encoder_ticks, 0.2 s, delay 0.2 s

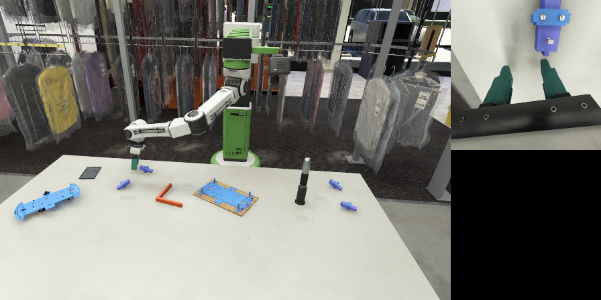R joints 22 75 97 74 -73 -68 -21, 580 -527 26, 5 -20 -98, 98 19 1, 46. Torso joints 381. Base. Camera 1843 56 810, -88 -6 -46, -8 100 2
2302,2902,3156,2894,1221,1276,1805,46,381,0,0,2048

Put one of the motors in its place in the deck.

2299,2944,3168,2929,1187,1245,1906,46,379,0,0,2048
